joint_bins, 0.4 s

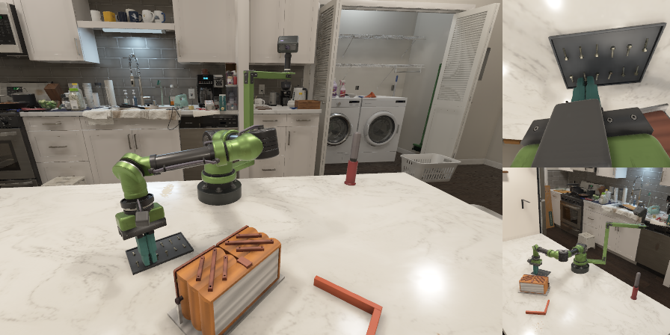R joints 16 79 -86 113 56 104 29, 142 -376 21, 14 -3 -99, 20 98 0, 6. Camera 634 -599 417, -59 74 -33, 78 62 0

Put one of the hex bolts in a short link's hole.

128 93 119 133 109 140 109 0
